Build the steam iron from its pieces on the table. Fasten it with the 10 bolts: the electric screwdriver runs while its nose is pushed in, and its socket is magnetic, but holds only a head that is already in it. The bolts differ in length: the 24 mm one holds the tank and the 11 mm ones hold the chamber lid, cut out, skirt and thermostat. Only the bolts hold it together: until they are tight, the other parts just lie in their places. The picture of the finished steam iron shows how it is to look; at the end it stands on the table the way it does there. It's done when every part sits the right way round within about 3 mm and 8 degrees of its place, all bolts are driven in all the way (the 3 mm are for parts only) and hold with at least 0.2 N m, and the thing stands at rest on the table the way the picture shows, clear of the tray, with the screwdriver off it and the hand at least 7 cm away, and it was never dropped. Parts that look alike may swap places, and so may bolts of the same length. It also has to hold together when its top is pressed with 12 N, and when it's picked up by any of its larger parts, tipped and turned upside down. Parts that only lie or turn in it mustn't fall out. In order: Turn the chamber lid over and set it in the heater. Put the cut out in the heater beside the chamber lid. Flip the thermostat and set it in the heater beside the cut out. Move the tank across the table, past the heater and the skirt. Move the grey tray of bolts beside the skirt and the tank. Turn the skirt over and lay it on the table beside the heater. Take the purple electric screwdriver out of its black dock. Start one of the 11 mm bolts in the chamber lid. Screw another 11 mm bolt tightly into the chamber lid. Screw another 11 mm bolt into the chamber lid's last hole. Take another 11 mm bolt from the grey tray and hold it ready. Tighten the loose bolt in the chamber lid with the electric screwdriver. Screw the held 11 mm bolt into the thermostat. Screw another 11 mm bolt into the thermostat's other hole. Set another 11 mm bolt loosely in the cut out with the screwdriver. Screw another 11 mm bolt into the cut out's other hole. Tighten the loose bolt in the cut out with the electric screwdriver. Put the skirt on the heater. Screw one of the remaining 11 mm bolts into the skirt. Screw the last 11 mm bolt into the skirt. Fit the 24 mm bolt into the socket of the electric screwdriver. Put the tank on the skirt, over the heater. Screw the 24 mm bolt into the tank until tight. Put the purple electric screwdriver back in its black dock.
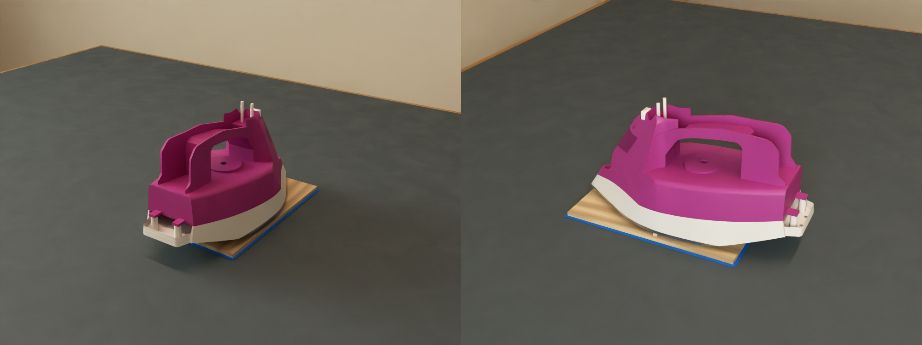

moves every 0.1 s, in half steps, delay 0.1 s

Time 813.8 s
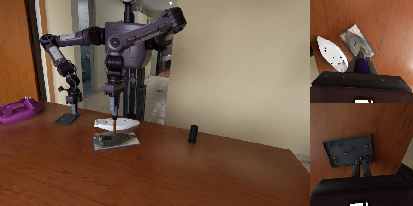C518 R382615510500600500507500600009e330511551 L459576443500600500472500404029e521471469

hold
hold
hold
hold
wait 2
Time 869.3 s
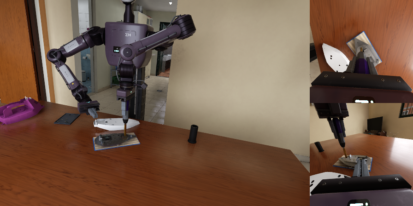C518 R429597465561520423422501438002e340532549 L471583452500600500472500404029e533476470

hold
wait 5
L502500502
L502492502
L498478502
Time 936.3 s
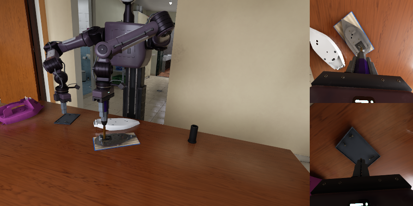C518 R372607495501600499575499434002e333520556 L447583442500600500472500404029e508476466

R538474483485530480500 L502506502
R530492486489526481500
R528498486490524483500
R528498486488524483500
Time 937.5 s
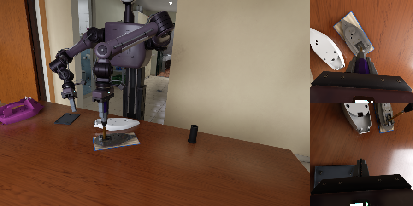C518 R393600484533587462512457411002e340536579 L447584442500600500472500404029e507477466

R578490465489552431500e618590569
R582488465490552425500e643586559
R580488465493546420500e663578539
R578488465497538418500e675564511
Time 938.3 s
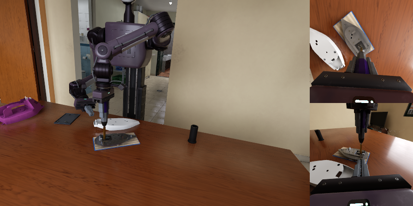C518 R424597469561526425424492435002e400565592 L447584442500600500472500404029e507477466

R520500481e536504471
R507500493
hold
L502506502
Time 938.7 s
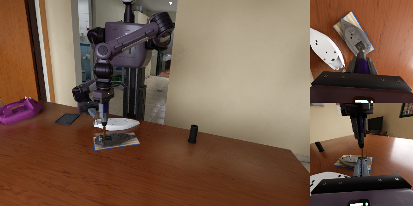C518 R429597465562520424422501437002e410566586 L447584442500600500472500404029e507477466

hold
hold
hold
hold
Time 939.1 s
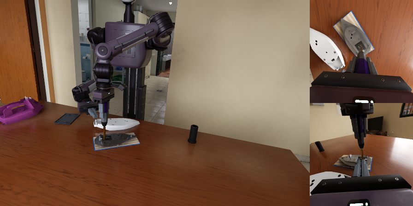C518 R429597465562520424422501437002e410566586 L447584442500600500472500404029e507477466

L502506502
hold
hold
L501506504
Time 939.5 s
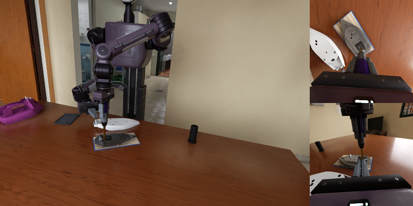C518 R429597465562520424422500437002e410566586 L447585442500600500472500404029e507477466

hold
hold
L502506502
hold
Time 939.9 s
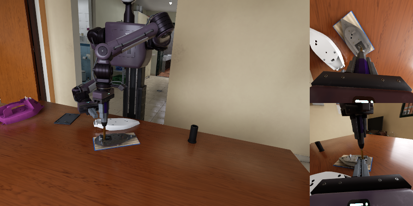C518 R429597465562520424422500437002e410566586 L447585442500600500472500404029e507477466

hold
hold
hold
L502506502
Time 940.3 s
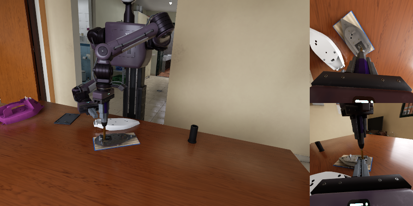C518 R429597465562520424422500437002e410566586 L447585442500600500472500404029e507477466

hold
hold
hold
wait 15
L502496502
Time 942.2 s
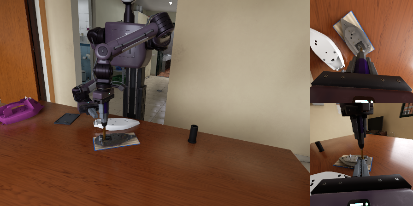C518 R429597465562520424422500437002e410566586 L447585442500600500472500404029e507477466

L501484504
L499466506e499478506
L492446513
L473434538
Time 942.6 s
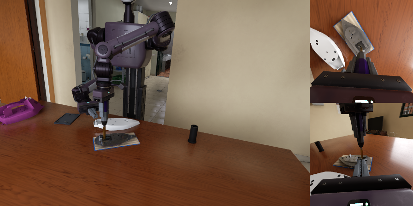C518 R429597464562520424422501437002e410566587 L447582442500600500472500404029e508475467

L457430558
L449428567
L447430568
L452436563e468466514
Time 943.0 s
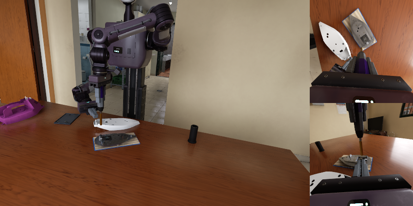C518 R429597465562520424422500437002e410566587 L439567453500600500472500404029e505467469

L459444556
L471458542
L481472527
L491484511
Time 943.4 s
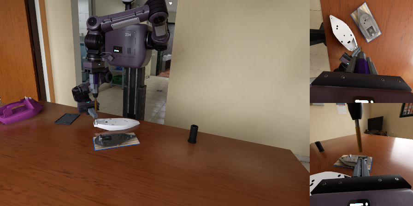C518 R429597465562520424422501437002e410565586 L430556465500600500472500404029e500461472

hold
hold
R502498502
L503498504
R502498502500500500509
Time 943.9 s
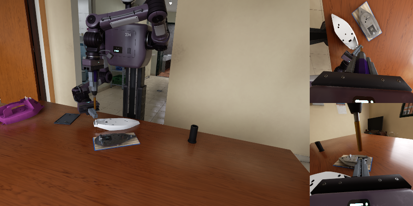C518 R429597465562520424422501437002e410566586 L428554466500600500472500404029e499461472

hold
hold
hold
R500500502498500500509
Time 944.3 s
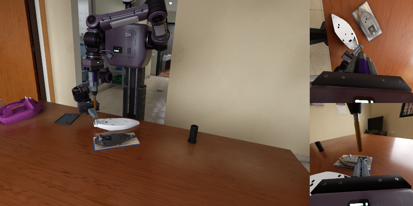C518 R429597465562520424422501437002e410566586 L428554466500600500472500404029e499461472

hold
hold
R502498502500500500509
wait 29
L502498502
L504510499
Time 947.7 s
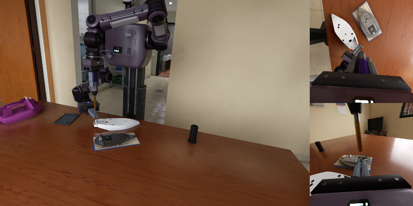C518 R429597465562520424422500437003e410566586 L428554466500600500472500404029e499461472

L506524497
L506524497
L506518499
R500498502 L504510501
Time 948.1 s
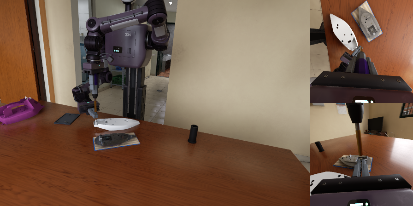C518 R429597465562520424422500437003e410566586 L429559465500600500472500404029e499463471

L503506504
L502504502
L502506502
L502506502
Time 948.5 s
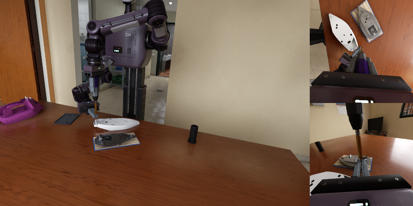C518 R429597465562520424422500437003e410566586 L430561465500600500472500404029e499464471

L502506502
R502494502494500497509 L502504502
R502494500489502491500
R502494500484500488500
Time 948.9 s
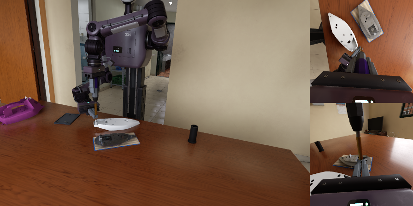C518 R429597465562519424422500437003e410566586 L429562465500600501472500404029e499465470

R502494500484500488500
R502496502485500490500
R502496502487500490500
R502496502491500493500
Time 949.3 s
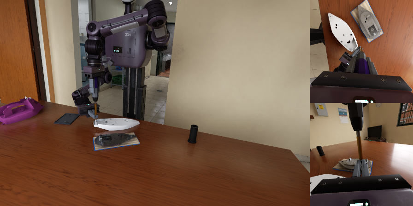C518 R430597464562506422422500438003e409566584 L429562465500600500472500404029e499465470

R502496502496500497500
hold
hold
hold
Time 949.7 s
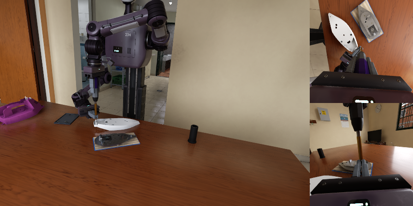C518 R430597464562501422422500438003e409566583 L430562465500600500472500404029e499465470

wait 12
L503502504
L502506502
L500508502
hold
hold
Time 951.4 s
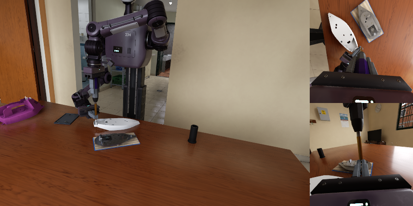C518 R430597464562501422422500438003e409566583 L429563465500600500472500404029e499466470

hold
L503502504
hold
hold
hold
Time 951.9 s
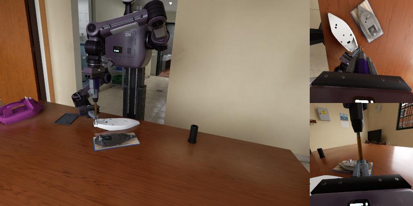C518 R430597464562501422422500438003e409566583 L430563465500600500472500404029e499466470

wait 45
L500498502
R500496502500500500514 L501494504
R500496502500500500512
L503498504
